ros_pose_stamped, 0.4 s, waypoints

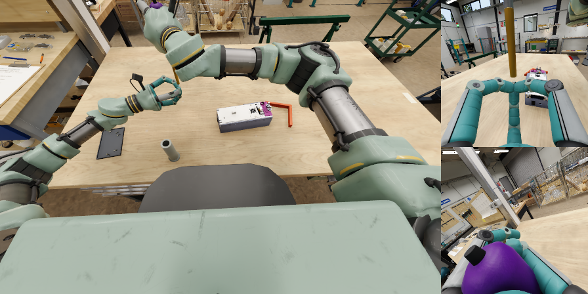R 611 168 385, 86 50 2, 25 -40 -88, 11, tips 0 2 136, -14 -8 58, 19 -12 86. L 551 122 193, 41 -91 2, -82 -36 44, 0, tips 0 7 132, 6 -5 132, -7 -5 133. Base. Camera 92 -1 560, 49 -3 -87, -5 -100 0
right_pose: {position: {x: 0.6112, y: 0.1676, z: 0.3849}, orientation: {x: -0.674, y: 0.192, z: -0.493, w: 0.515}}
right_gripper: {position: 0.0112}
right_thumb: {thumb_x: 0.0000, thumb_y: 0.0023, thumb_z: 0.1361}
right_index: {index_x: -0.0139, index_y: -0.0084, index_z: 0.0576}
right_middle: {middle_x: 0.0186, middle_y: -0.0122, middle_z: 0.0857}
left_pose: {position: {x: 0.5508, y: 0.1224, z: 0.1933}, orientation: {x: 0.659, y: -0.236, z: 0.495, w: 0.514}}
left_gripper: {position: 0.0000}
left_thumb: {thumb_x: 0.0000, thumb_y: 0.0074, thumb_z: 0.1322}
left_index: {index_x: 0.0062, index_y: -0.0045, index_z: 0.1324}
left_middle: {middle_x: -0.0072, middle_y: -0.0050, middle_z: 0.1328}
base: {forward: 0.0000, left: 0.0000, turn_left: 0.000}

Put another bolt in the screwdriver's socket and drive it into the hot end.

right_pose: {position: {x: 0.6114, y: 0.1670, z: 0.3914}, orientation: {x: -0.676, y: 0.192, z: -0.493, w: 0.513}}
right_gripper: {position: 0.0000}
right_thumb: {thumb_x: 0.0000, thumb_y: 0.0055, thumb_z: 0.1341}
right_index: {index_x: 0.0131, index_y: 0.0116, index_z: 0.0206}
right_middle: {middle_x: -0.0226, middle_y: 0.0020, middle_z: 0.0211}
left_pose: {position: {x: 0.5506, y: 0.1224, z: 0.1924}, orientation: {x: 0.660, y: -0.236, z: 0.495, w: 0.514}}
left_thumb: {thumb_x: 0.0000, thumb_y: 0.0057, thumb_z: 0.1308}
left_index: {index_x: 0.0062, index_y: -0.0026, index_z: 0.1324}
left_middle: {middle_x: -0.0062, middle_y: -0.0030, middle_z: 0.1318}
base: {forward: 0.0001, left: -0.0001, turn_left: 0.000}
